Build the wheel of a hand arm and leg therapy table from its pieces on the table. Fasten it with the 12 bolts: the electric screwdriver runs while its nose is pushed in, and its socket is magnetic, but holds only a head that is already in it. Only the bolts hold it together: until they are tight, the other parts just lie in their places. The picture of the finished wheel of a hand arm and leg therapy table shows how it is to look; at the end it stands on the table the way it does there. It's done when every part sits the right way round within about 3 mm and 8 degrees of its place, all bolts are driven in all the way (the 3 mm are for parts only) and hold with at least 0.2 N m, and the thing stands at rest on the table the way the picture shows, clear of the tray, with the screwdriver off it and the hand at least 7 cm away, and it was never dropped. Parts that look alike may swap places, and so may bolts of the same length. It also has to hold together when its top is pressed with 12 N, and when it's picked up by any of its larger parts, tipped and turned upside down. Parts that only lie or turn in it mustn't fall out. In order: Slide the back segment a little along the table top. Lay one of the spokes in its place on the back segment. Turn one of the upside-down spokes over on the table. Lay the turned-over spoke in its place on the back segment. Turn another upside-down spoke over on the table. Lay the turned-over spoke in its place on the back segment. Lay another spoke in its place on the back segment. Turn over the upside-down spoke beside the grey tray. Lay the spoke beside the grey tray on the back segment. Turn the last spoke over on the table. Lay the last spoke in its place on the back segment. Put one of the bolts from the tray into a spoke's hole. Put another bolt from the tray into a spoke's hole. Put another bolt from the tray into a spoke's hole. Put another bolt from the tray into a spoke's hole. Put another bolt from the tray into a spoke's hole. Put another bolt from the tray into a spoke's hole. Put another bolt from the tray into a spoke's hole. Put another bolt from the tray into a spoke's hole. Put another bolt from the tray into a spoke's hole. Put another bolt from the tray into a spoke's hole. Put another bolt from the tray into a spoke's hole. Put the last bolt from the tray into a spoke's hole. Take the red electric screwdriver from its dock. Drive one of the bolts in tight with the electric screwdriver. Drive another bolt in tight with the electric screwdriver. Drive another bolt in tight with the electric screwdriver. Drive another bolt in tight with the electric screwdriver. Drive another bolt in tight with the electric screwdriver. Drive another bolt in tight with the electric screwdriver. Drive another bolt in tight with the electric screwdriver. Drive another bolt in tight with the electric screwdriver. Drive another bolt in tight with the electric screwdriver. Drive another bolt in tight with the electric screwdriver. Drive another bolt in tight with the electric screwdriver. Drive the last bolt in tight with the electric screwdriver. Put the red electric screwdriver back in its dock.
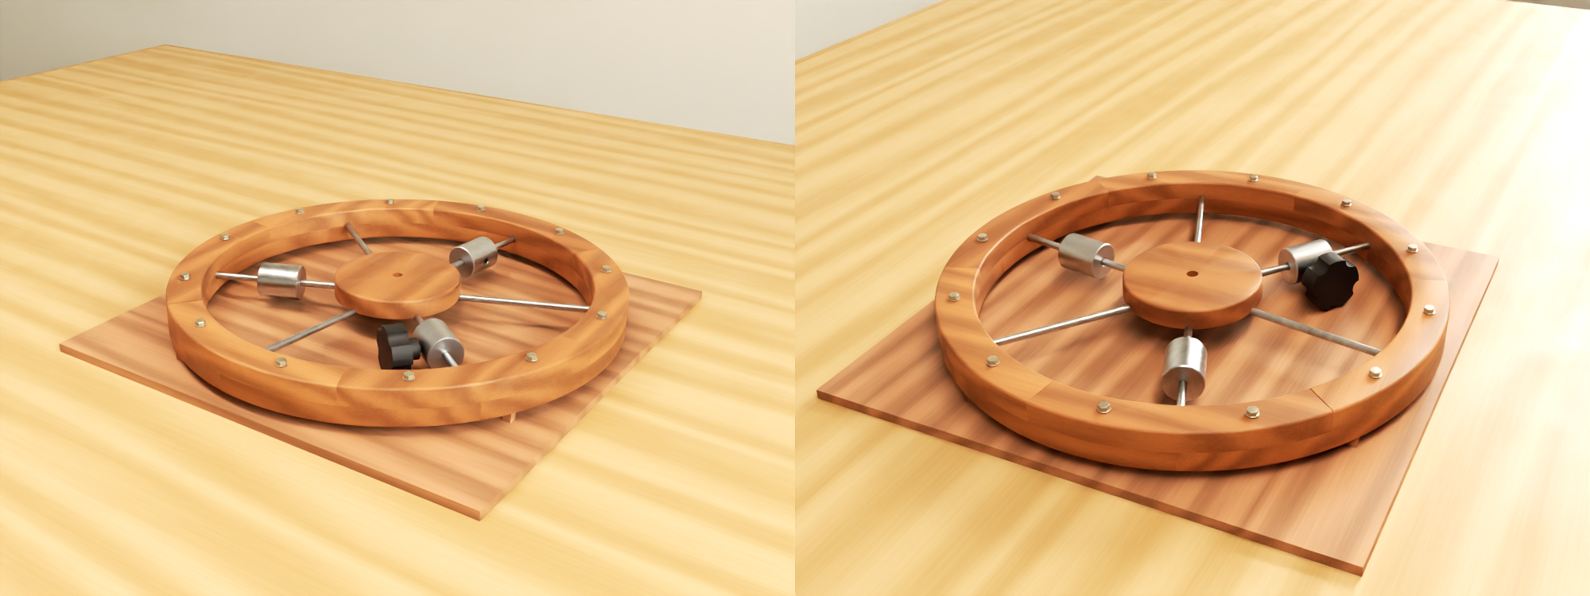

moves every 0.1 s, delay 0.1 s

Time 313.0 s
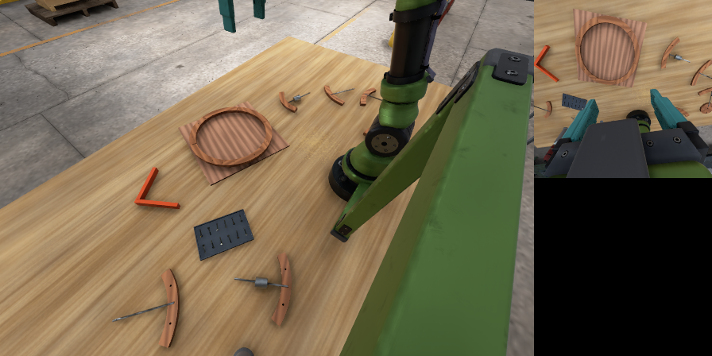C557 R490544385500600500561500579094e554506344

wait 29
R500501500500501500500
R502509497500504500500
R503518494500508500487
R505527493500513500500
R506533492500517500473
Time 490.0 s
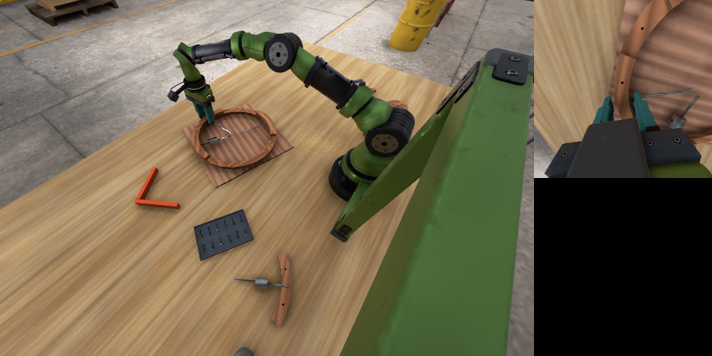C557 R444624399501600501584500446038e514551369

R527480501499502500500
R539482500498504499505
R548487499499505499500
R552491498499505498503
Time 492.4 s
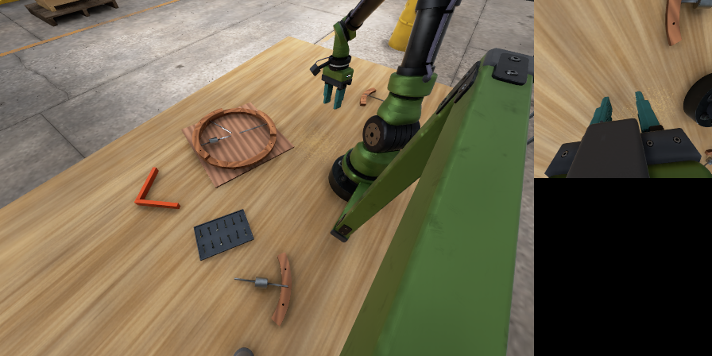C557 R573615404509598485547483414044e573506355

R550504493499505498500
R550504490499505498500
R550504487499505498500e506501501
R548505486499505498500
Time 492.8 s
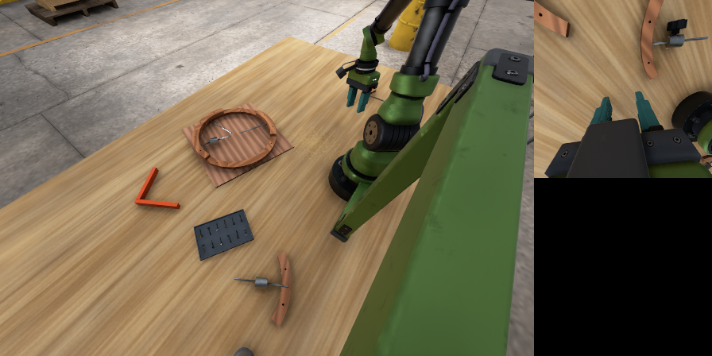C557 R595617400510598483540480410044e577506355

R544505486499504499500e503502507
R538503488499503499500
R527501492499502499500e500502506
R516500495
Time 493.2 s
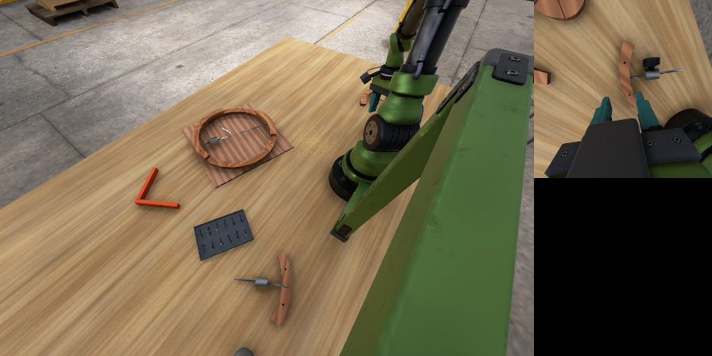C557 R610618395510598481535479409044e578507358

R507500498
R502500500
hold
hold
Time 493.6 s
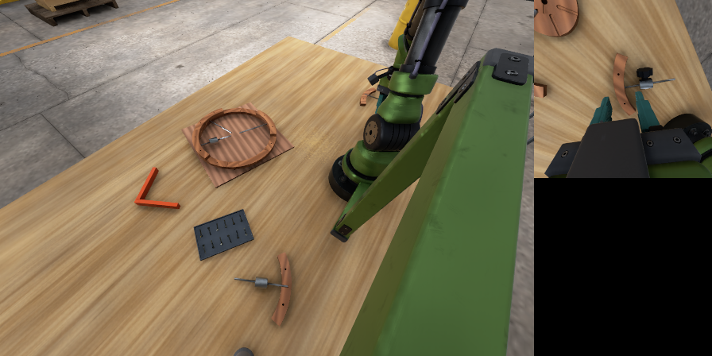C557 R613618394510598481535478409044e578507358

hold
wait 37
R500501500
R500506500
R500513499500500499503
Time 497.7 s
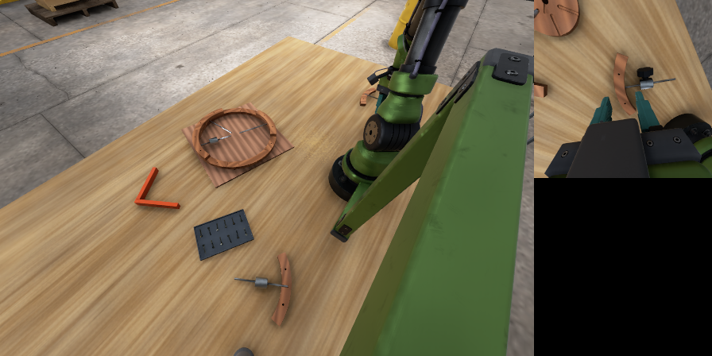C557 R613619394510598481535478409044e578507359

R500519499
R500522499500500499496
R501519498
R502514498500500500490
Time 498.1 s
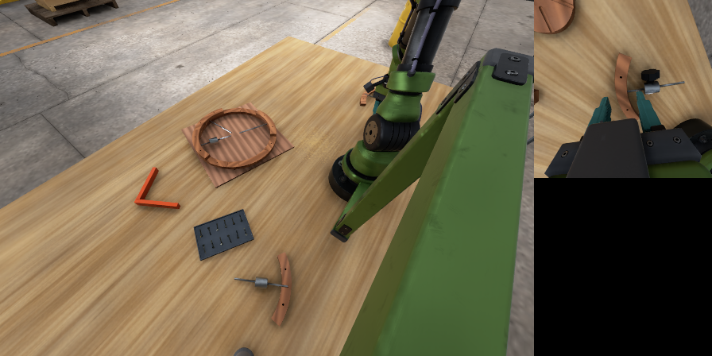C557 R613628393512597480534477409041e578510366

R501510499
R500506499
R500504499
R501503499
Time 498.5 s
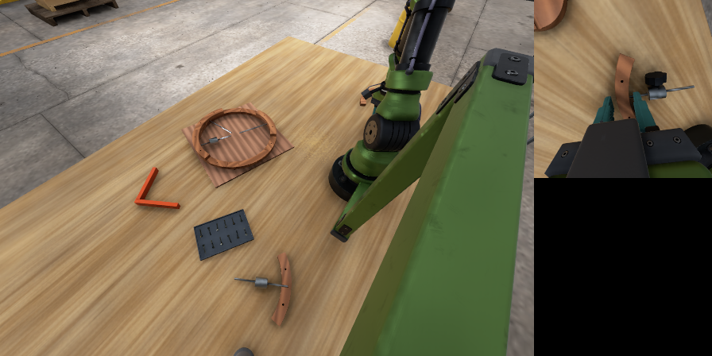C557 R614631393512597480534478409037e579512368

R500503499
hold
R500501500
R500500500500500500463
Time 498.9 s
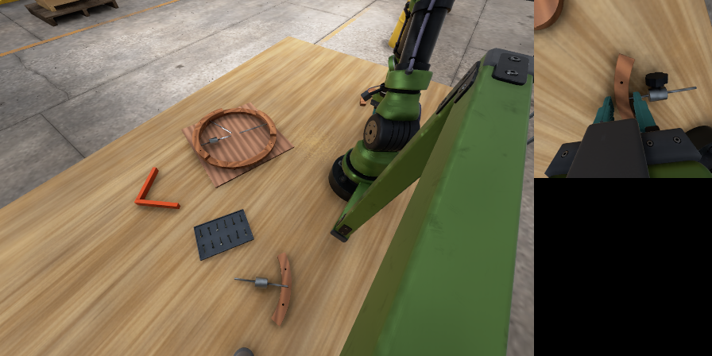C557 R614632393512597480534478409037e579512369

hold
hold
hold
hold
hold
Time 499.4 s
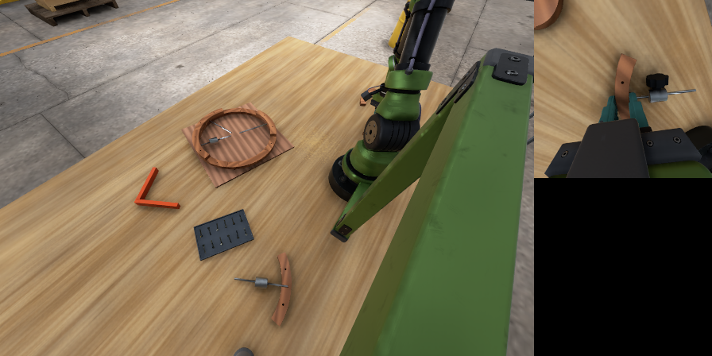C557 R614632393512597480534477409024e579512369

R500499501
R500492500
R500483500
R500474499
R500469500
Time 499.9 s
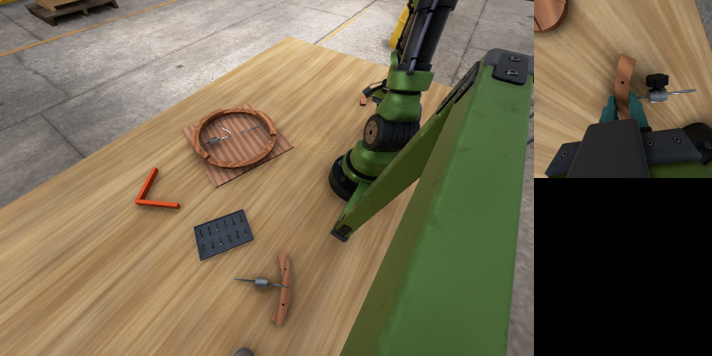C557 R614625393512597481534478409024e578509363

R500474500
R500482500
R500491500
hold
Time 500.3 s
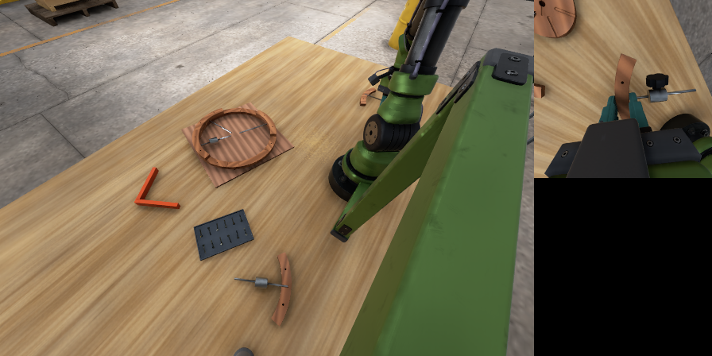C557 R613617393512597481534478409024e578506356

hold
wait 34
R499499500
R493498503
R484497508500501500500
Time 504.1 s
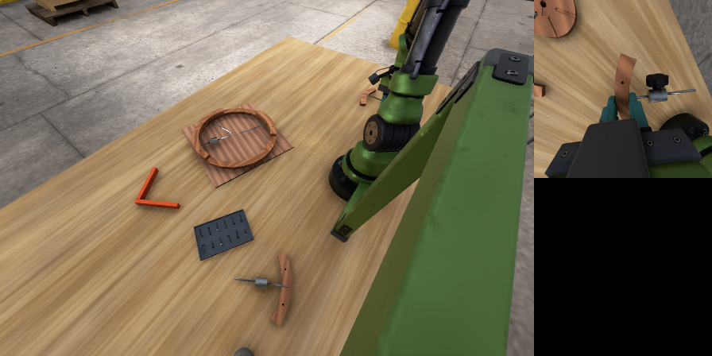C557 R612616393511597480534478409024e577506356

R473495513501502500500
R464493517501503500500
R457491519502504501500
R454491518502504501500
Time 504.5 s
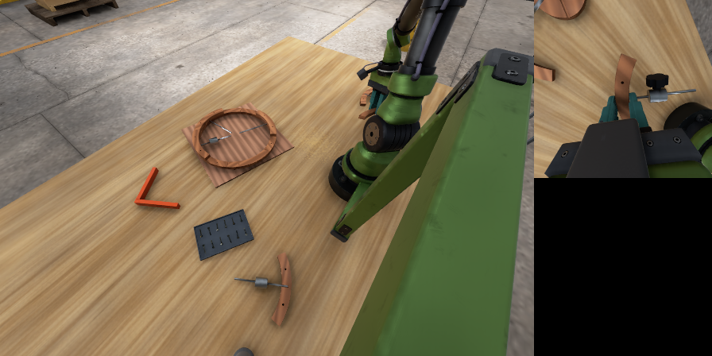C557 R600614399511598481531479407024e573506355

R451492516502504501500
R450493514503504501500
R449494510503504501500
R448495508502504501500
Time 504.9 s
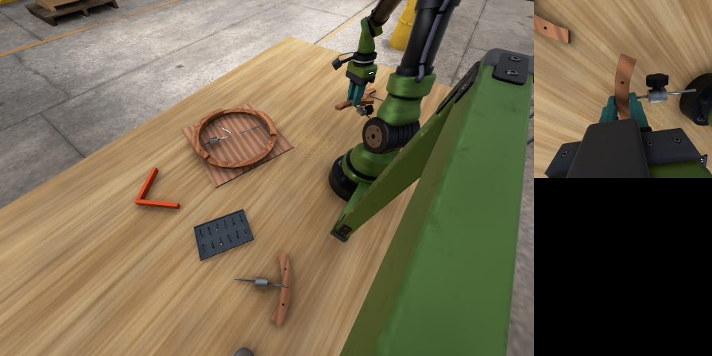C557 R579611405509598485525483405024e569505353

R448496504502505501500
R448497499503505501500
R448498498503505501500
R448499499503505501500
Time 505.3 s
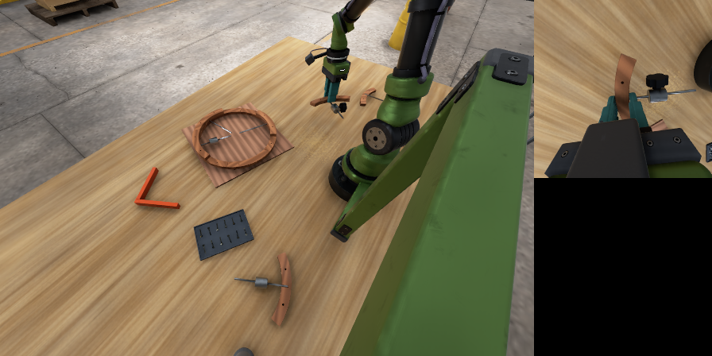C557 R553609406507599489518487402024e564506352

R448500501502505501500
R448499505502504502500
R448500506503504502500
R448501507503505501500
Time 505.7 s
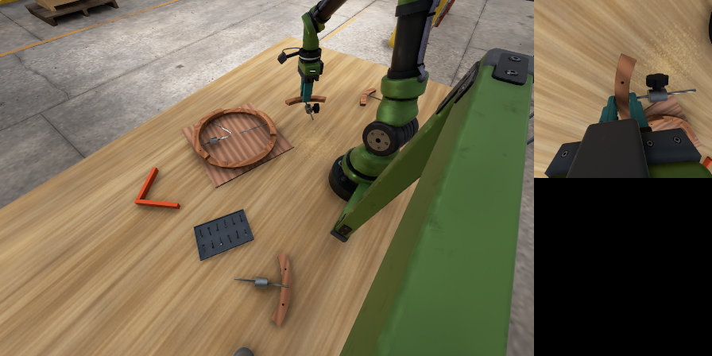C557 R533609407505599491512491401024e556508355

R449502508503505501500
R449503509503504501500
R449503510503504501500
R448504509502504501500
